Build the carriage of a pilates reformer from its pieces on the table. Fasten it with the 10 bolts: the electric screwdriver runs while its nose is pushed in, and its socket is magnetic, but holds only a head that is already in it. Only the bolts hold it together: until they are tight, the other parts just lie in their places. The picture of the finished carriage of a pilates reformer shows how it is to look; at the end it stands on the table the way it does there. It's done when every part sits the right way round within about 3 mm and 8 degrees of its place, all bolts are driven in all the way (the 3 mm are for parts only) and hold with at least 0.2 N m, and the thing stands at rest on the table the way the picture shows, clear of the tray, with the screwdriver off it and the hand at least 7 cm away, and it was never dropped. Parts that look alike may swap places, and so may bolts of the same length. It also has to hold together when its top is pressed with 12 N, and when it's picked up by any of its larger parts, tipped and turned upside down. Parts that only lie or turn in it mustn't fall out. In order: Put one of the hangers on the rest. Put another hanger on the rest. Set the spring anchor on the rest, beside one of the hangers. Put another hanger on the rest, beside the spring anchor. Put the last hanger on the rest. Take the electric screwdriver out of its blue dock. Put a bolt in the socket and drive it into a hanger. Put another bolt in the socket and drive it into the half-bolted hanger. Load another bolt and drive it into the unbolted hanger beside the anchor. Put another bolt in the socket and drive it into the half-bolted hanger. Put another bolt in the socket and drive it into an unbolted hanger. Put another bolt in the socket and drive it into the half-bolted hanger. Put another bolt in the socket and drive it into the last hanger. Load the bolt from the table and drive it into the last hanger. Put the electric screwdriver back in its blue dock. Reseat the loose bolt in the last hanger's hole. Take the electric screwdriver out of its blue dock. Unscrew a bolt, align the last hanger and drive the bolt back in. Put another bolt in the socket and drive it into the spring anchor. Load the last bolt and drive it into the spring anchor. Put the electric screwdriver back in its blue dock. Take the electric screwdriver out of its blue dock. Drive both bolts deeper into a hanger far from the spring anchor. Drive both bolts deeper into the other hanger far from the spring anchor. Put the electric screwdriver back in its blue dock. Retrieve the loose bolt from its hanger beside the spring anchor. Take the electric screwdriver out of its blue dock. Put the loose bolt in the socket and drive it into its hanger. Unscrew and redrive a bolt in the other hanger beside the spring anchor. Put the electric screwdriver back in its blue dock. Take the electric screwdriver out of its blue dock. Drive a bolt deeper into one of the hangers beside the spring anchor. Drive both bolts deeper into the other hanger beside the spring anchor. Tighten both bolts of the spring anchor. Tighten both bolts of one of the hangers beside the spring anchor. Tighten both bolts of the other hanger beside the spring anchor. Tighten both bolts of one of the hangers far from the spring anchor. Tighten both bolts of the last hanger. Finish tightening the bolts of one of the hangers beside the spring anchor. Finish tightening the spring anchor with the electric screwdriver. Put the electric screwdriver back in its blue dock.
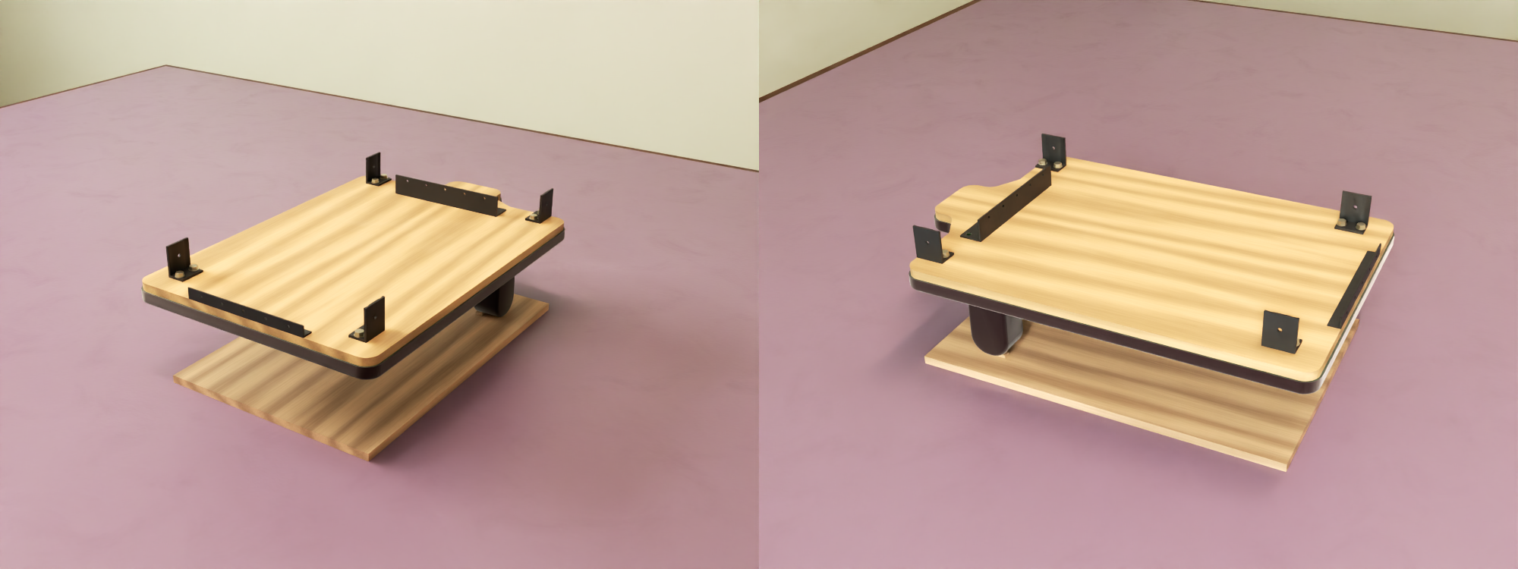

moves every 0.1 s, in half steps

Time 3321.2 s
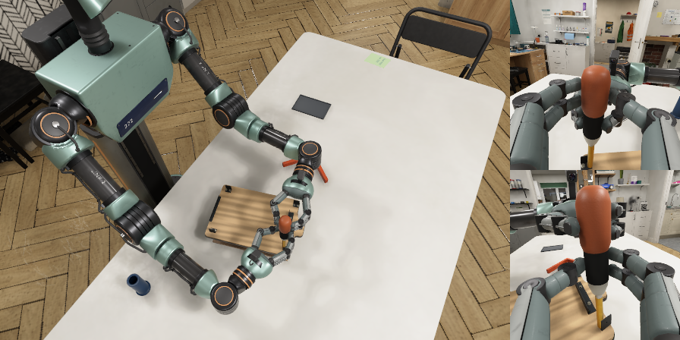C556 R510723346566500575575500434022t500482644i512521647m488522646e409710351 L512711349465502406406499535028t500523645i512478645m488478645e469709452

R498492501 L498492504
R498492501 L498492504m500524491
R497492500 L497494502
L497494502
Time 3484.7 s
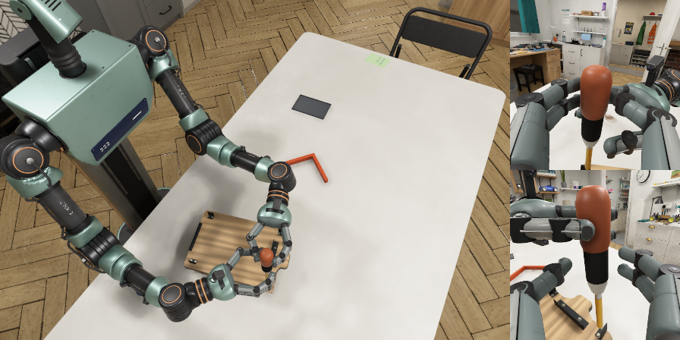C556 R497714321592501538538498408056t500463646i512536646m488536646e376728340 L498703321480503402402496519026t500522644i512479646m488478646e448713428

hold
hold
hold
hold
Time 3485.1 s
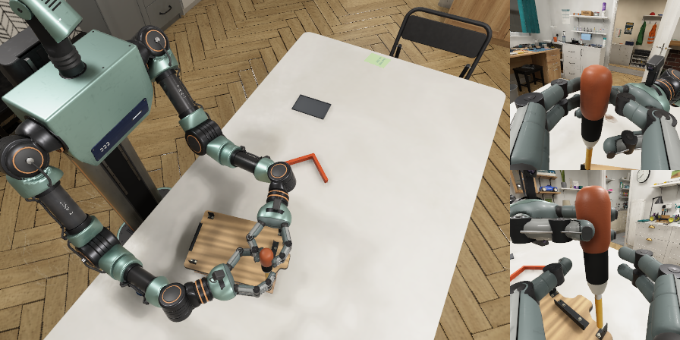C556 R497714321592501538538498408056t500463646i512536646m488536646e376728340 L498703321480503402402496519026t500522644i512479646m488478646e448713428

hold
hold
hold
hold
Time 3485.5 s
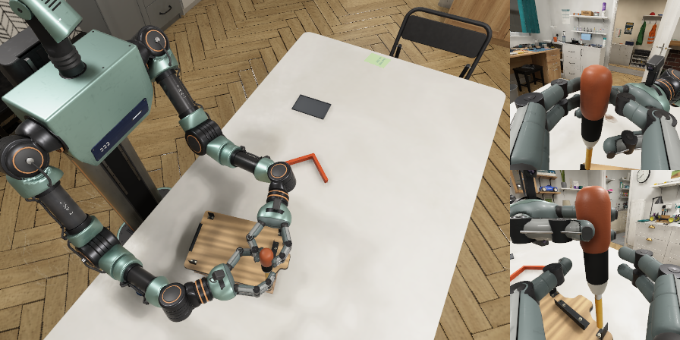C556 R497714321592501538538498408056t500463646i512536646m488536646e376728340 L498703321480503402402496519026t500522644i512479646m488478646e448713428

hold
hold
hold
hold
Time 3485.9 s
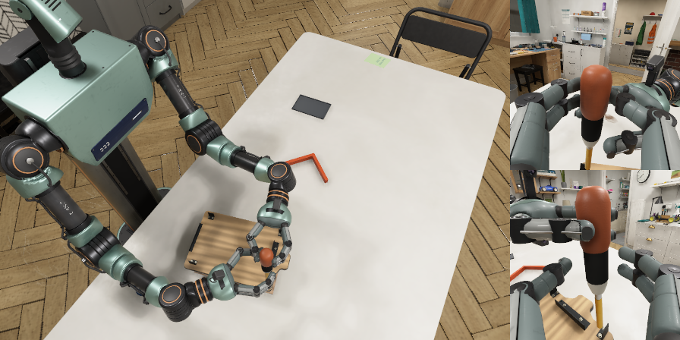C556 R497714321592501538538498408056t500463646i512536646m488536646e376728340 L498703321480503402402496519026t500522644i512479646m488478646e448713428

hold
hold
hold
hold
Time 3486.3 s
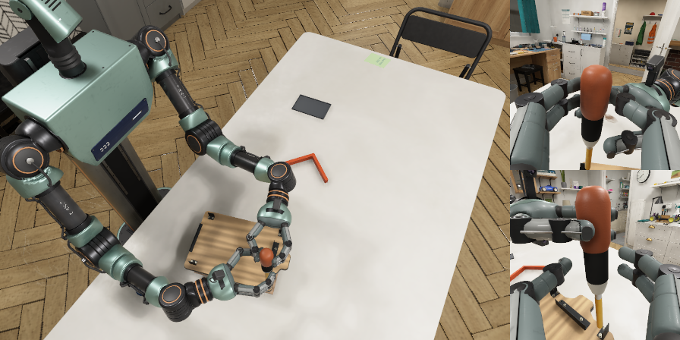C556 R497714321592501538538498408056t500463646i512536646m488536646e376728340 L498703321480503402402496519026t500522644i512479646m488478646e448713428

hold
hold
hold
hold
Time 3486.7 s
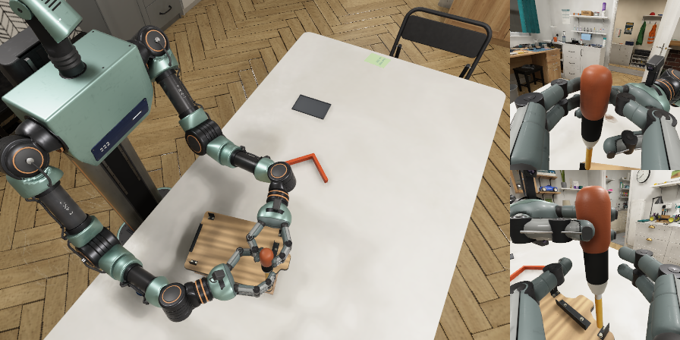C556 R497714321592501538538498408056t500463646i512536646m488536646e376728340 L498703321480503402402496519026t500522644i512479646m488478646e448713428

hold
hold
hold
hold
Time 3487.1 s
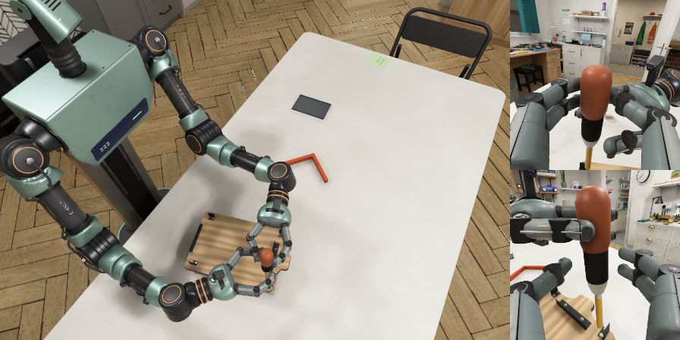C556 R497714321592501538538498408056t500463646i512536646m488536646e376728340 L498703321480503402402496519026t500522644i512479646m488478646e448713428

hold
hold
hold
hold
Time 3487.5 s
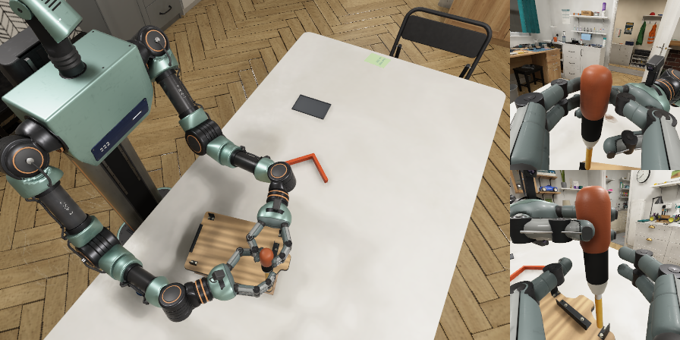C556 R497714321592501538538498408056t500463646i512536646m488536646e376728340 L498703321480503402402496519026t500522644i512479646m488478646e448713428

hold
hold
hold
hold
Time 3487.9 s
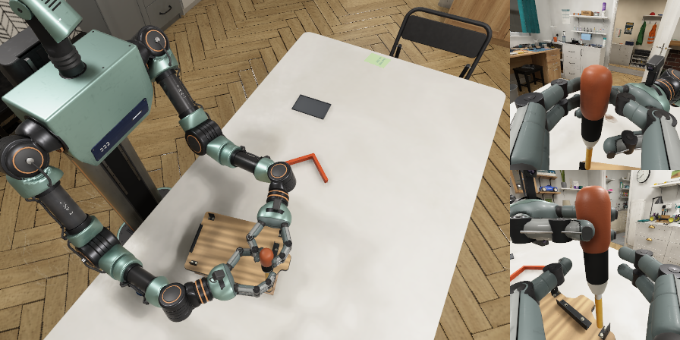C556 R497714321592501538538498408056t500463646i512536646m488536646e376728340 L498703321480503402402496519026t500522644i512479646m488478646e448713428

hold
hold
hold
hold
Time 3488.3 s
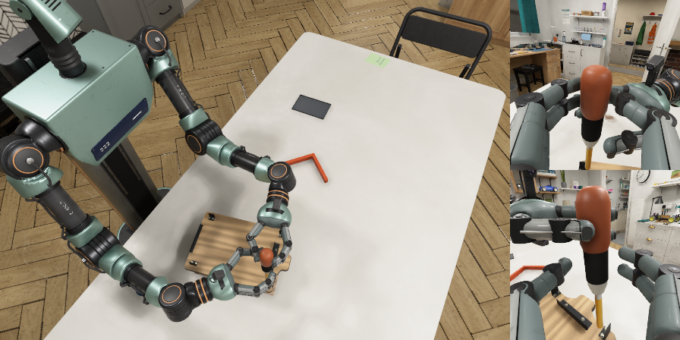C556 R497714321592501538538498408056t500463646i512536646m488536646e376728340 L498703321480503402402496519026t500522644i512479646m488478646e448713428

hold
Li500525489
hold
hold
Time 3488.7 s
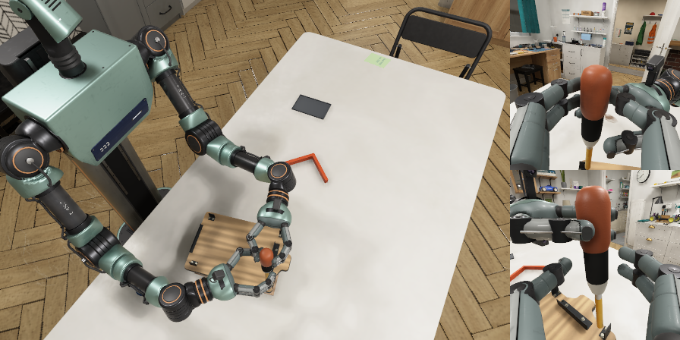C556 R497714321592501538538498408056t500463646i512536646m488536646e376728340 L498703321480503402402496519026t500522644i512479646m488478646e448713428

hold
hold
hold
hold
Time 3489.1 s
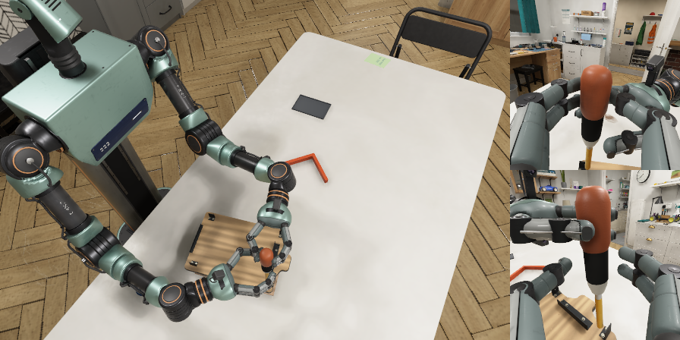C556 R497714321592501538538498408056t500463646i512536646m488536646e376728340 L498703321480503402402496519026t500522644i512479646m488478646e448713428

hold
hold
R498498501t500505500i500495500m500495500
R499500498 L499500498
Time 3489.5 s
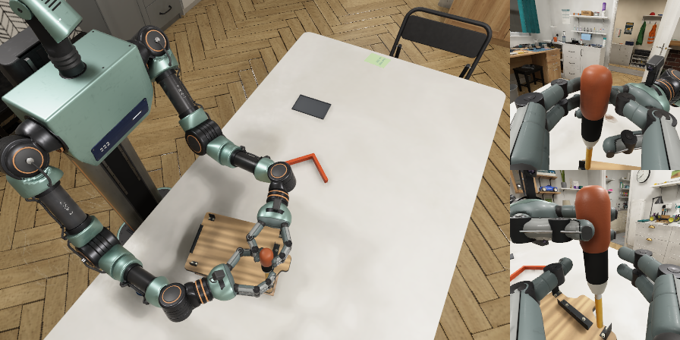C556 R497714321592501538538498408052t500465646i512534646m488534646e376728340 L498703321480503402402496519026t500522644i512479646m488478646e448713428

R499504496t500505500i500495500 L500504497
R500512497t500504499m500497500 L500510497
R500516500t500512498i500491499m500492499 L500516500
R500514503t500517496i500487498m500488498 L498514501
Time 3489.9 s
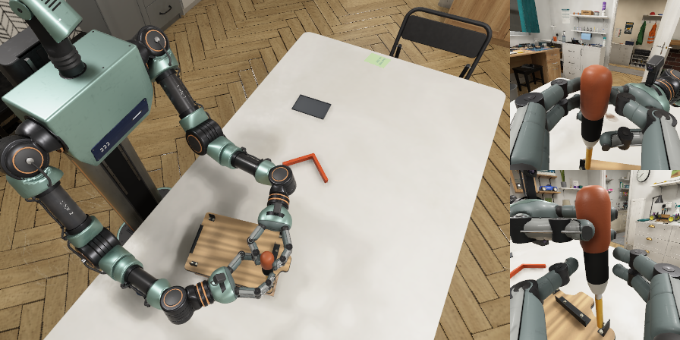C556 R497717320592501538538498408036t500474644i512527646m488527646e376728340 L499706320480503402402496519026t500522644i512479646m488478646e448713428

R498510501t500498500i500501500m500501500 L497510502
Rt500492502m500505501
Rt500488502i500508501
Rt500495501i500503501 Lm500525490
